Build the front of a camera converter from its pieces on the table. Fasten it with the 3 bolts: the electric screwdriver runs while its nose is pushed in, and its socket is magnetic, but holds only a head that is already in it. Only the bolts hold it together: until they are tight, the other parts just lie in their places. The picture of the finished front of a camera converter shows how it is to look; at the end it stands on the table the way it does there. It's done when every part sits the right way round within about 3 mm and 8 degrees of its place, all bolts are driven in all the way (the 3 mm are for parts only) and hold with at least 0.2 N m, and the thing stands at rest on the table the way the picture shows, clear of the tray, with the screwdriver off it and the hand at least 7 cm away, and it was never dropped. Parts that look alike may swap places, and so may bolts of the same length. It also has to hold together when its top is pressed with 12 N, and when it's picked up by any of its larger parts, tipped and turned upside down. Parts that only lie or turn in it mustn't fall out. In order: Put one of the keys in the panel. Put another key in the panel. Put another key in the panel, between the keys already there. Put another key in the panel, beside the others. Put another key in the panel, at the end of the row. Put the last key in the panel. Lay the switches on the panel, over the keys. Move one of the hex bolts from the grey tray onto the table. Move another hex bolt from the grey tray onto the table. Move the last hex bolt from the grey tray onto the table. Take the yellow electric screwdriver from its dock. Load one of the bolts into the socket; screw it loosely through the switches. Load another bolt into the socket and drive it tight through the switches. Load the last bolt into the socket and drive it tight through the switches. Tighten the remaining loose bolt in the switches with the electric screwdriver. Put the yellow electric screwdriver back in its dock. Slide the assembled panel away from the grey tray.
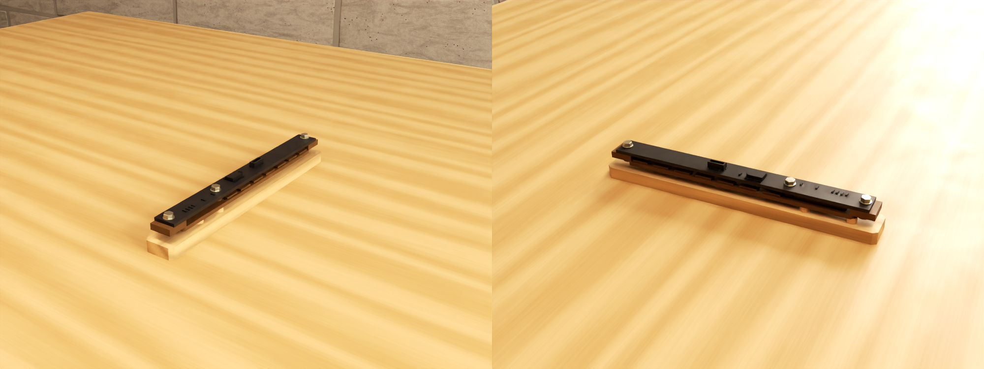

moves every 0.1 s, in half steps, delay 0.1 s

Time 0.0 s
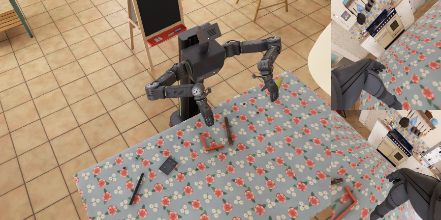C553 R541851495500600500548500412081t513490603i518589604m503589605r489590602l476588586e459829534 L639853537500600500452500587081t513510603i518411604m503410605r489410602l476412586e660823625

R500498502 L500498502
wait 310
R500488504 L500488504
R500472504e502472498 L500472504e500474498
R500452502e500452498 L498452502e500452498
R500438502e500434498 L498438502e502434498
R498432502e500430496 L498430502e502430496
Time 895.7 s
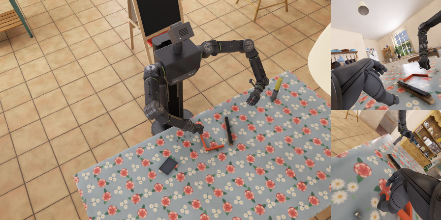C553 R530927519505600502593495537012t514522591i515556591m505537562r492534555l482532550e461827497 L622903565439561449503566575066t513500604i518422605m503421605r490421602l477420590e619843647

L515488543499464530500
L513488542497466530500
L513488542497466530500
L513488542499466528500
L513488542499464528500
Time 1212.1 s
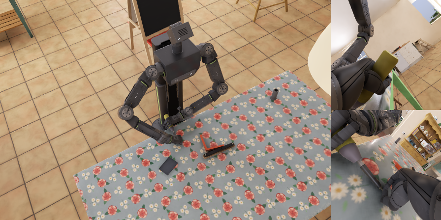C553 R495938505510599504593489536000t514534590i516542591m505538553r491536547l481535543e413855514 L471934540439575476565565539000t515461599i517457606m505465600r490462603l478457591e574895595

R500512504 L502498500
R498514504 L502498498
hold
L502498498l499500500
hold
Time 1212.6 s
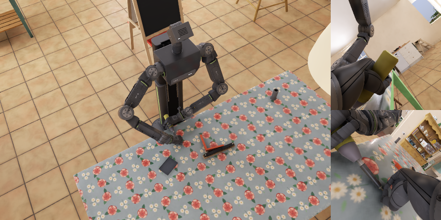C553 R495939505510599504593489536000t514534589i516542590m505538553r491536547l481535543e414855514 L471934540439575476565565539000t514461599i518457605m505465600r490462603l478457591e574895594

hold
Ll501501500
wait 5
L502500498
L504500496
L504498494
L504498494t505476486
L504498492
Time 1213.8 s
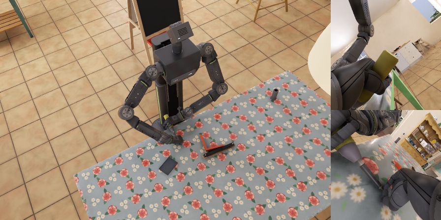C553 R495939504510599504593489536000t514534589i516542590m505538553r491536547l481535543e414855514 L471934540439575475565565539000t515461599i518457605m505465600r490462603l478457591e574895594

hold
L506500494
Lt505476485
R498510506
R500512506500500500500
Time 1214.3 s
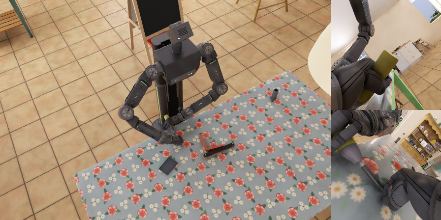C553 R495939504510599504593489536000t514534589i516542590m505538553r491536547l481535543e414855514 L471934539439575475565565539000t515461600i518457605m505465600r490462603l478456591e574895594

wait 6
R498510508 L502498500
R498506508 L502498502
R498502508 L500498504
R500498508
R500494506 L502498504l500502499
